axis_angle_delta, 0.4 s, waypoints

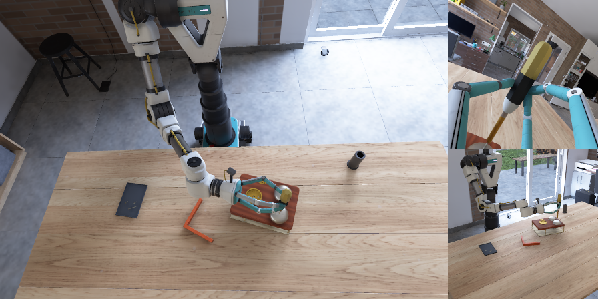R 645 275 1009, 27 96 9, 96 -26 -4, 19, tips 0 -23 198, 4 11 195, -4 12 195. Base. Camera 908 167 1808, -49 -9 -86, -2 100 -9

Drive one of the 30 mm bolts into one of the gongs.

position: 0.0 -0.1 -0.3; gripper: 1.9; thumb: 0.1 3.2 -1.2; index: -2.1 -2.1 -1.3; middle: 2.0 -2.1 -1.3
base: 0.0 0.0 0.0
